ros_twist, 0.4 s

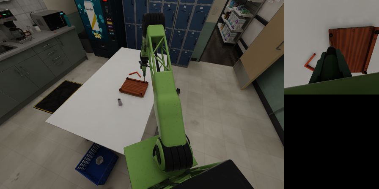R 940 -181 166, 0 0 -100, -90 44 0, 27. Base. Head -19 50. Camera 12 169 964, 61 -21 -77, -33 -94 0

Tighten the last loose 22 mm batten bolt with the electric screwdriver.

twist: {linear: {x: 0.001, y: -0.001, z: -0.015}, angular: {x: 0.00, y: 0.00, z: 0.00}}
gripper: {position: 0.000}
cmd_vel: {linear: {x: 0.000, y: 0.000}, angular: {z: 0.000}}
head: {pan: 0.00, tilt: 0.00}
